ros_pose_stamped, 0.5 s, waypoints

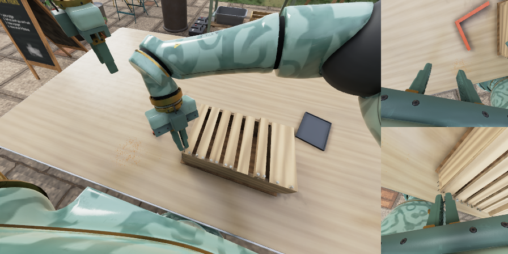R 351 94 112, -27 -30 -91, 75 -66 0, 6. L 452 330 245, -1 0 -100, -50 -86 1, 49. Base. Head 18 57. Camera 199 22 455, 52 17 -84, 31 -95 0
right_pose: {position: {x: 0.3506, y: 0.0944, z: 0.1117}, orientation: {x: 0.891, y: 0.404, z: -0.190, w: 0.085}}
right_gripper: {position: 0.0061}
left_pose: {position: {x: 0.4516, y: 0.3305, z: 0.2454}, orientation: {x: 0.965, y: -0.260, z: -0.003, w: 0.002}}
left_gripper: {position: 0.0489}
base: {forward: 0.0000, left: 0.0000, turn_left: 0.000}
head: {pan: 0.313, tilt: 0.993}

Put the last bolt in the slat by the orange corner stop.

right_pose: {position: {x: 0.3506, y: 0.0944, z: 0.1077}, orientation: {x: 0.891, y: 0.404, z: -0.188, w: 0.084}}
right_gripper: {position: 0.0033}
left_pose: {position: {x: 0.4519, y: 0.3301, z: 0.2452}, orientation: {x: 0.966, y: -0.260, z: -0.003, w: 0.002}}
base: {forward: 0.0000, left: 0.0006, turn_left: 0.000}
